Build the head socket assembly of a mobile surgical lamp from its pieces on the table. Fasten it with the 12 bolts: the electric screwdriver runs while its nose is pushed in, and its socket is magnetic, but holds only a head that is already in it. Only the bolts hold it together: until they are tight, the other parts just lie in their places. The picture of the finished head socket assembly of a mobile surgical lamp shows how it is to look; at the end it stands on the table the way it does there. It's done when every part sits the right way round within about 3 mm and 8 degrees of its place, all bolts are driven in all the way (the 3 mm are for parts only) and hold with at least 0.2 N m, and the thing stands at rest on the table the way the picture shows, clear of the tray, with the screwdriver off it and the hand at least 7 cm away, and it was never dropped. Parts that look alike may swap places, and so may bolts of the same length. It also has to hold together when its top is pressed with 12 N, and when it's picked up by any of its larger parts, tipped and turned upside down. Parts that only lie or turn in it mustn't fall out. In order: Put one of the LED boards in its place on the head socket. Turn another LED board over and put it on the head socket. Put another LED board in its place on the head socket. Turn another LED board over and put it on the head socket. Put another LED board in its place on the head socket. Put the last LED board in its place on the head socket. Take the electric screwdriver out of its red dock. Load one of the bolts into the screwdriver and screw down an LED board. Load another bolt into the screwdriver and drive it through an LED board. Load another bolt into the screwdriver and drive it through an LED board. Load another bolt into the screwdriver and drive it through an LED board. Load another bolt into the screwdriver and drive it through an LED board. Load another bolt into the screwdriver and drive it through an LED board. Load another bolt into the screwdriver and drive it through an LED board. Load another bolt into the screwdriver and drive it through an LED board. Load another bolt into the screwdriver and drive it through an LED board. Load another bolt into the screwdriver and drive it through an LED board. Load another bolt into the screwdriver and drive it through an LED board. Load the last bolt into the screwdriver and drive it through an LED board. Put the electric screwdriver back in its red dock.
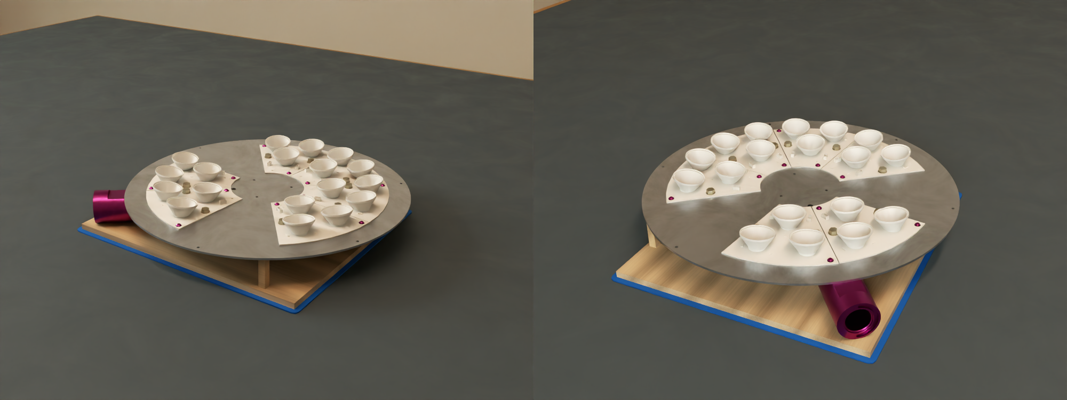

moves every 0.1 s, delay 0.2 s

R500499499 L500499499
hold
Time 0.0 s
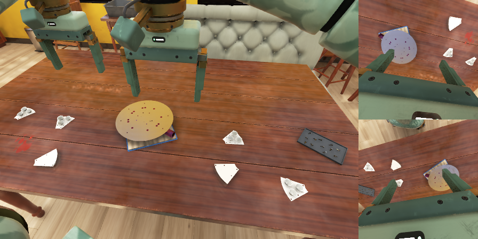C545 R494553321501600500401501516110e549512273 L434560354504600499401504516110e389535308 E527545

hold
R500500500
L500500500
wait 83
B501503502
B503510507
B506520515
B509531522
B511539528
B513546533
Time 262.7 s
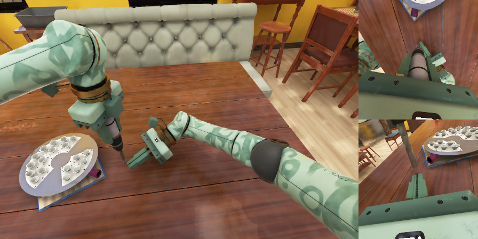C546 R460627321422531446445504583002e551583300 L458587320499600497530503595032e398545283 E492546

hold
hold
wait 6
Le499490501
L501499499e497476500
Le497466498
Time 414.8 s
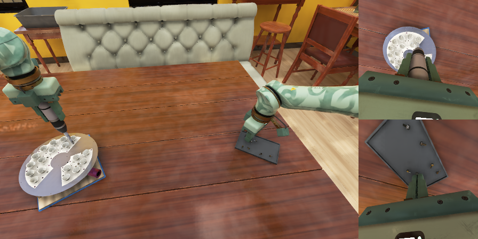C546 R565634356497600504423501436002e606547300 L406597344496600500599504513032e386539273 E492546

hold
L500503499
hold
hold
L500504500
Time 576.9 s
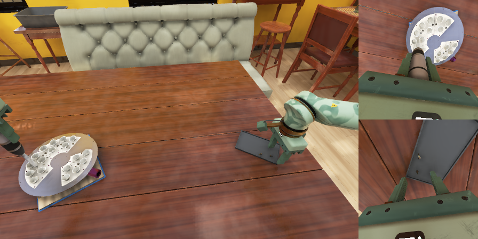C546 R587631337505600500492501600056e623549283 L387595321496600501599504512032e370545249 E492546

L500499500
L499499501
L499499500
L499499498
L500499497
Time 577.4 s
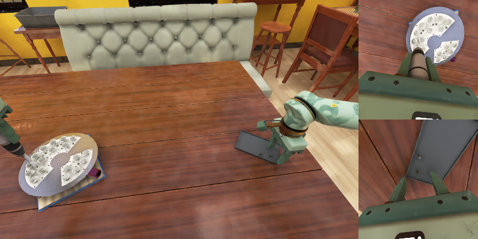C546 R587631337505600500492501600056e623549283 L386595321497600500599503512032e370546250 E492546

R500499500500500500460 L501499498
R500500499500500500460 L501499500
R499500499500500500460 L501499501
R497501499500500500482
R496501499 L499499500
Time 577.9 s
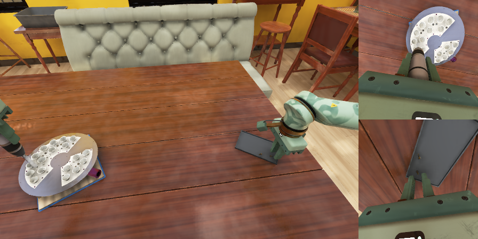C546 R587632337505600500492501600006e623549283 L387595321496600501599504512032e370546249 E492546

R496501499
R496501499
R497501500
hold
R499501500
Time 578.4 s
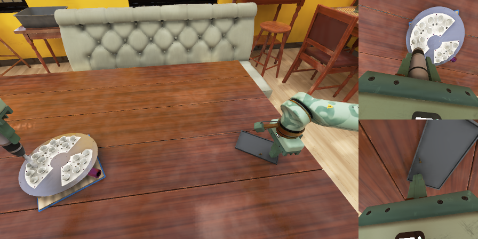C546 R585632337505600500492501600000e622549284 L386596321497600500599503512032e370546249 E492546

R499502499
R496501500
R493501500
R492502501
R492501501
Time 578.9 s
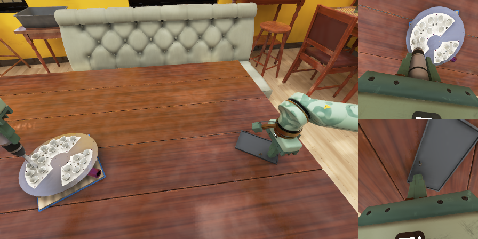C546 R583633337505600500492501600000e622550285 L386596321497600501599503512032e370546249 E492546

hold
hold
R500499499
R501497499
R504496500
R507496500500500500540
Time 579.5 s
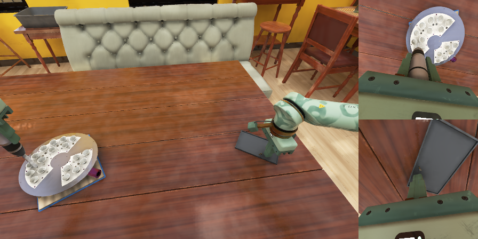C546 R580633337505600500492501600000e620550286 L386596321497600501599503512032e370546249 E492546

R508498500500500500540
R508499500500501500540
R505499499500500500519
R502499499500500500500
hold
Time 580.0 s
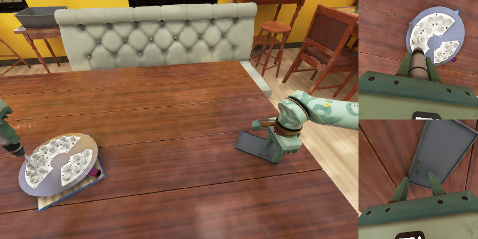C546 R584632337505600500492501600046e622549285 L386596321497600500599503512032e370546249 E492546

hold
hold
hold
hold
hold
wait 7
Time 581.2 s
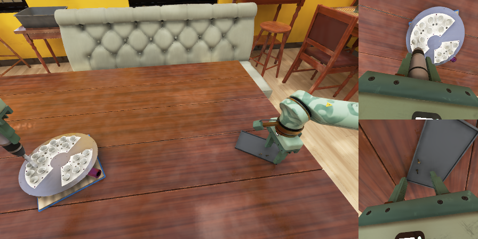C546 R584631337505600499492501600056e622549284 L386596321497600500599503512032e370546249 E492546

hold
hold
hold
hold
hold
hold
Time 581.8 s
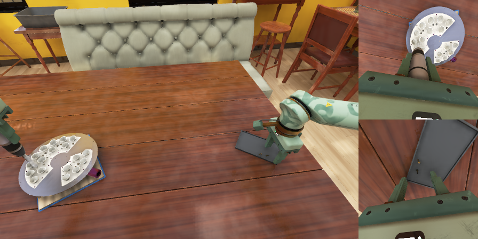C546 R584631337505600499492501600056e622549284 L386596321497600500599503512032e370546249 E492546

hold
hold
hold
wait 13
R500499500500500500460
R500500500500500500460
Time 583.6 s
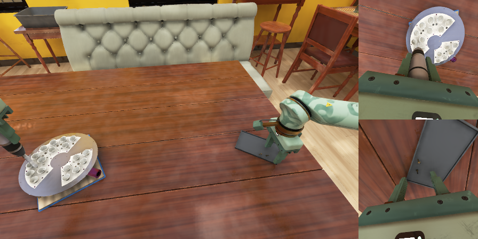C546 R584631337505600499492501600056e622549284 L386596321497600500599503512032e370546249 E492546

R500500499500501500465
R500500499500503500500
R500501499500504500500
R499502499500504500500
R499502500500504500500
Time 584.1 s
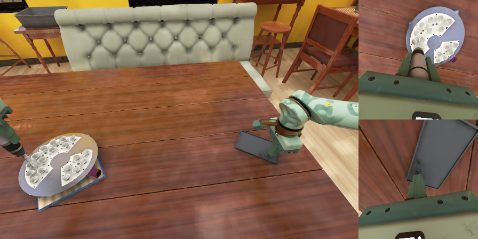C546 R584632337505600499495501600000e622549285 L386596321497600501599503512032e370546249 E492546

R500502500501503500500
R500502499
R500501499500501500500
R500498500
R499496500
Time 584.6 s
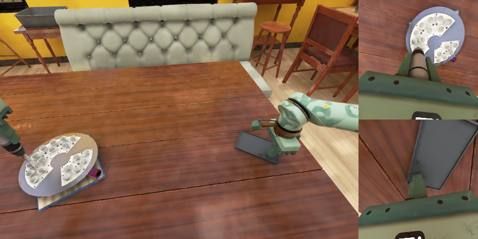C546 R584633337505600499500501600000e622550285 L386596321497600501599503512032e370546249 E492546

R499495500
R500496499 L500499499
R500498499500500500540 L500501499
R500499500500500500540 L501502499
R500499500500500500540 L500502499
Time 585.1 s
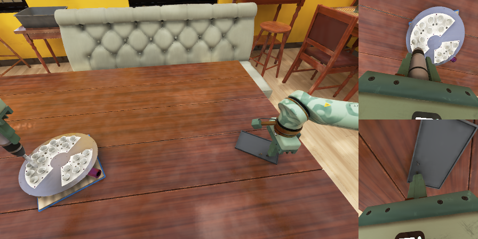C546 R583631337505600499501501600000e622550285 L386596321497600501599503512032e370546249 E492546

R500499500500500500519 L500503500
L499504500
L500504499
hold
L501503499
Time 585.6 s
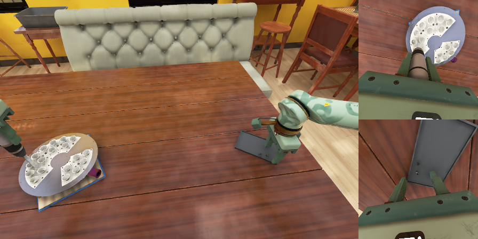C546 R583631337505600499501501600056e621550285 L386597321496600501599503512032e370546249 E492546

hold
L500503500
L499503500
hold
hold
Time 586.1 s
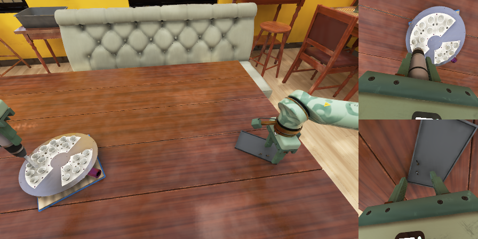C546 R583631337505600499501501600056e621550285 L386597321496600501599504512032e370546249 E492546

L500503499
hold
hold
hold
L500504500
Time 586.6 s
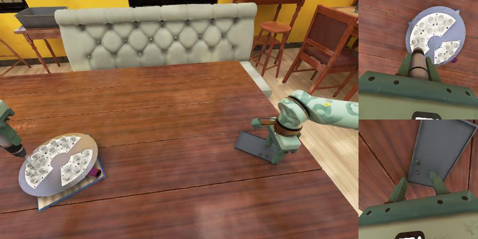C546 R583631337505600499501501600056e621550285 L386597321496600501599504512032e370546249 E492546

hold
hold
hold
hold
hold
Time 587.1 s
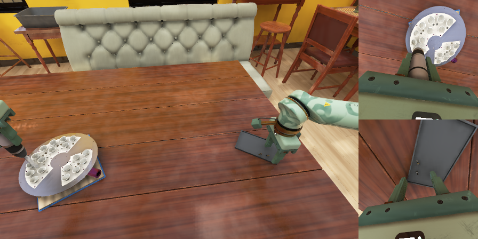C546 R583631337505600499501501600056e621550285 L386597321496600501599504512032e370547249 E492546

hold
hold
hold
hold
L500503500
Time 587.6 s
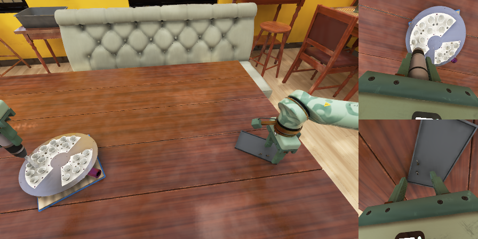C546 R583631337505600499501501600056e622550285 L386597321496600501599504513032e370547249 E492546

hold
L500503499
hold
hold
hold
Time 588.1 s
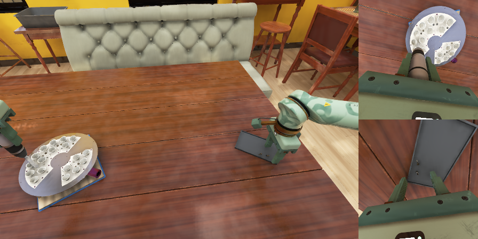C546 R583631337505600499501501600056e621550285 L386597321496600501599504512032e370547249 E492546

hold
hold
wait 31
R500500499500499500460
R500500499500499500460
R500500500500499500461
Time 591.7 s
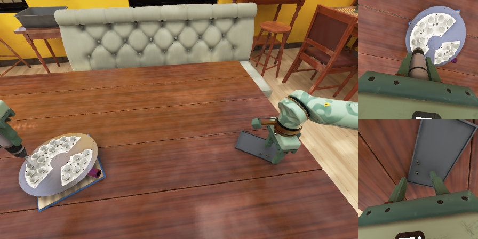C546 R583631337505600499501501600056e621550285 L386597321496600501599504512032e370547249 E492546

R500501500500497500500
R501502500500496500500e499497501
R501503500500497500500
R500503501500497500500
R500505500
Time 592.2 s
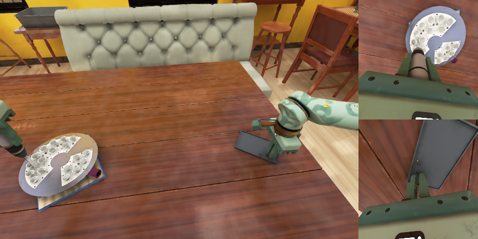C546 R584632337505600499496501600007e621549285 L386598321496600501599504512032e370547249 E492546

R500504500
R500503500
hold
R500501499
hold
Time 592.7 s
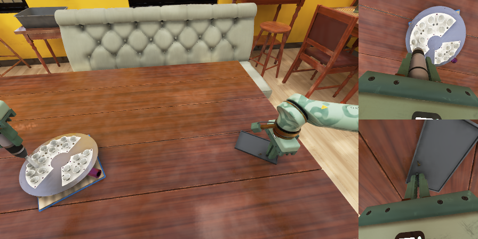C546 R584635338505600499494501600007e621550286 L386598321496600501599504512032e370547249 E492546

hold
hold
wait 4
R500501500500500500503
R500501500500500500503
R500501501500499500497
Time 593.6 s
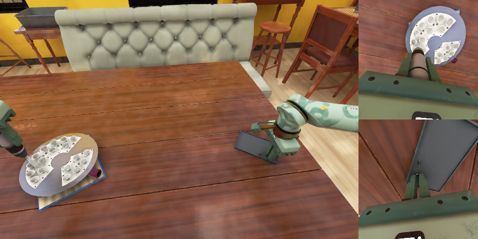C546 R584635338505600499494501600007e621550286 L386598321496600501599504512032e370547249 E492546

hold
hold
hold
R500501500500501500495
hold
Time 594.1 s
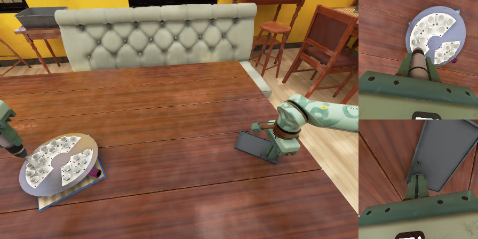C546 R584635338505600500493501600004e621550286 L386598321496600501599504512032e370547249 E492546

hold
hold
hold
hold
hold
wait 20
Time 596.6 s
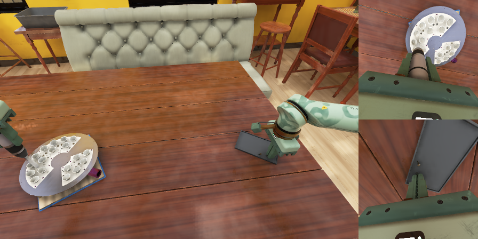C546 R584635338505600499494501600002e621550286 L386598321496600501599504512032e370547249 E492546

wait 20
R500499500
R499495500 L500502500
R494490499499499501500 L500499500
R486486498498498503500 L500496499
R476486497497497507500 L502492499500499500500
R463489495495496511500 L505485500500497500500
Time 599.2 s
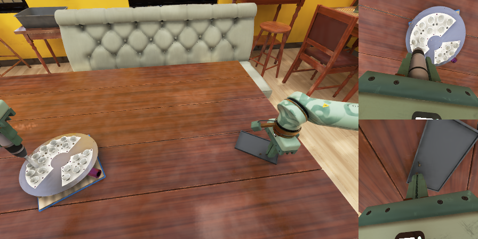C546 R582632337504600498493502600002e621549285 L386597321496600501599504512032e370547250 E492546

R453493493493495513500 L512479499500494500500
R447496492492494514500 L518478499500490500500
R444498492492494516500 L524479499500487500500
R444498492493494516500 L530481499500485500500
R444498492493494516500 L536486498500483500500
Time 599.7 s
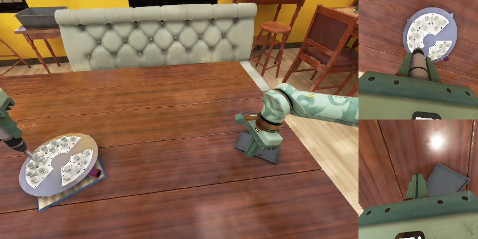C546 R559628334483598486482511598002e616551291 L392589321496600501597504524032e371543251 E492546

R443498492492494516500 L539492499500483500500
R443498492492495517500 L540496499500483499500
R443498491493495517500 L540498500500483499500
R443498491495495517500 L540499499500483500500
R443497492495496517500 L540499499500483500500
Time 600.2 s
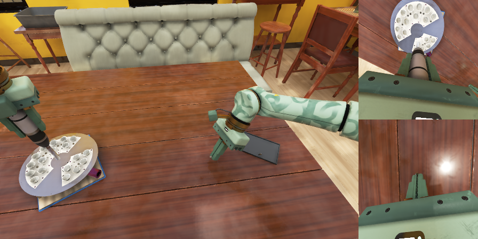C546 R524628329456584467466518592002e600561300 L414584321496600499583504556032e375538259 E492546

R443497494495497518500 L540499499500483500500
R444497494495497518500 L540497500500483499500
R444497493496497518500 L541497500500483499500
R443496493496497518500 L540498499500483500500
R443497492496497518500 L540499498500483500500
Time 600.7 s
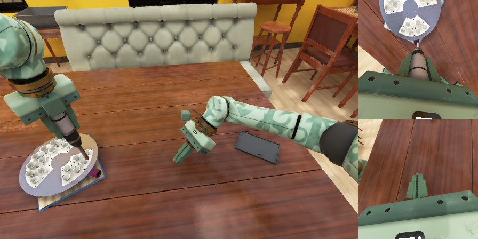C546 R496627325437565457455515588002e586571303 L433584321497600498563504577032e382534268 E492546

R445497493496497518500 L539499498500483500500
R451499494496497516500 L536500498500485500500
R459502495497498514500 L530503499501488499500
R469504495498499511500 L521505499501491499500
R481505497499500507500 L512506499500494500500
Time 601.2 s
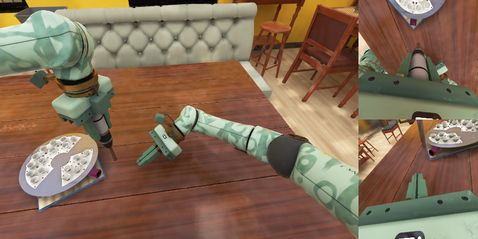C546 R467625321424538447445506583002e561581302 L454585321497600497537504593032e394529279 E492546

R491504498499500503500 L506506499
R497502499 L502505499
L500503499
hold
hold
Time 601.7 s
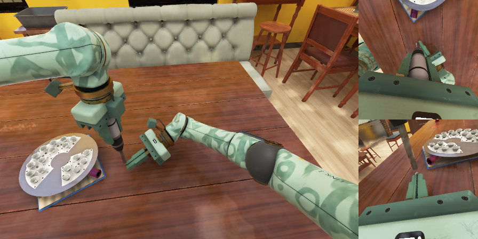C546 R459627320421530446444503583002e549583299 L458588321497600497530504595032e398530283 E492546

hold
hold
L500498499500500499500
hold
hold
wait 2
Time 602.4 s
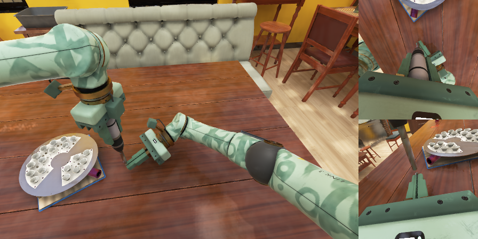C546 R459627320421530446444503583002e549583300 L458589321498600497530504595032e397531282 E492546

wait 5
L500501500
L500504500
L500505500
L500504499
L500502499
L500501499500501500500
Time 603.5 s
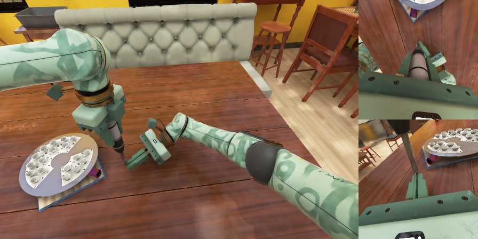C546 R459627320421530446444504583002e549583299 L458591321498600497530504595032e397532282 E492546

L500501499500510500500
L500500499500522500500
L500499500500528500500
L501500500500530500500
L501500500500530500500
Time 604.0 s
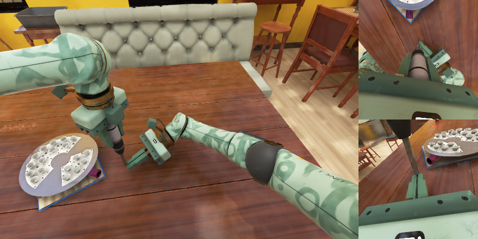C546 R459627320422530446444504583002e549583300 L458592321498600497550504586032e397534282 E492546

L501499500501529500500
L500499500501530500500
R500499499 L500499499500530500500
L500499499500530500500
L501500500501530500500
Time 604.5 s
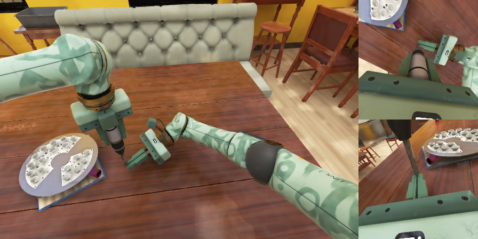C546 R459627321421530446444503583002e549583300 L459592321496600499589504546032e397539283 E492546

L501500500501529500500
L500499499500529500500
L500499499500530500500
L501500499501530500500
L501500500500530500500
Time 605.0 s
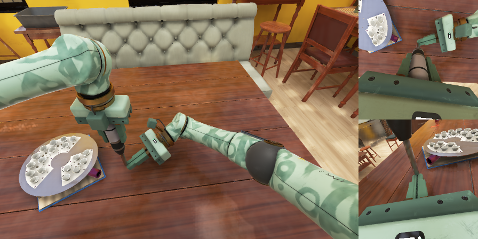C546 R459627320422530446444504583001e549583300 L460592321496600501600504491032e398544283 E492546

L501499500500530500500
L501499499501530499500
L501499499501530499500
L500499499500529499500
L501499499500528500500
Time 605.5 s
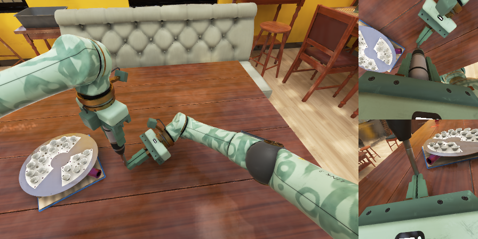C546 R459627320422530446444503583002e549583300 L460592320498600503579504438032e399549283 E492546

L501499499500519500500e502511500
L500499499500508499500
L500499500
hold
L501499499
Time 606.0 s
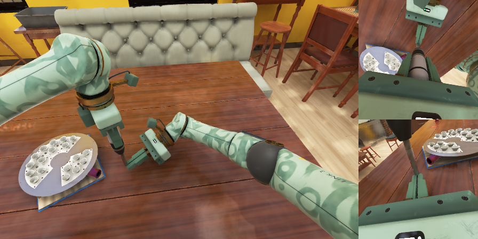C546 R459627320421530446444503583002e549583299 L460592320499600503553503415032e400554282 E492546

hold
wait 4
R500499499500500501518
hold
hold
hold
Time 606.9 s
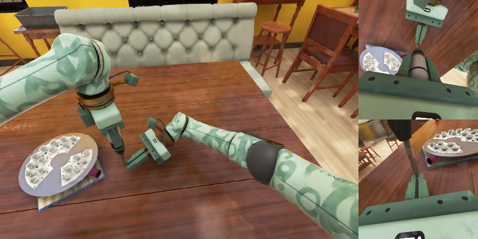C546 R459627320421530446444503583019e549583300 L460592320499600503553503416032e400554283 E492546

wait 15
R501499500 L499497499
R504498502500500499500 L498495499500499500500
R508497504499501497500 L492493500500496501500
R514494505496503494500 L482491499500491501500
R521492505491506488500 L470491498500486500500
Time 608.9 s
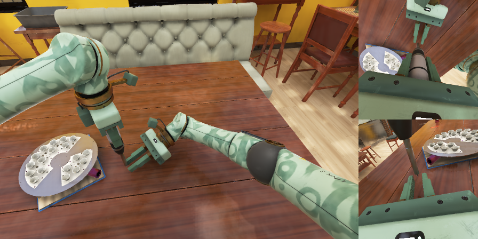C546 R460627321421530446444503583020e550583300 L460591320500600503554503416032e399553282 E492546

R528492505486510481500 L459494498500482500500
R534495506482514475536 L451497498500479500500
R540498505479517472500 L447498498500477500500
R544501504477520470500 L446498498500475501500
R546502504477522469500e537477504 L447498498500475501500
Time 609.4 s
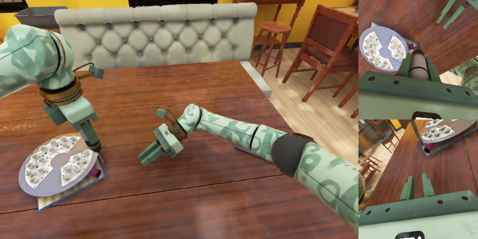C546 R473624324424542451463534586032e566580303 L442589319499600503575503434032e387549273 E492546

R547502505477525469500 L447499498500476500500
R548503506478527469500 L446499498500476500500
R549503506479530469500 L447499497500476501500
R550502507480532469500 L448499497500477501500
R551503507481535470500 L454501498500479501500
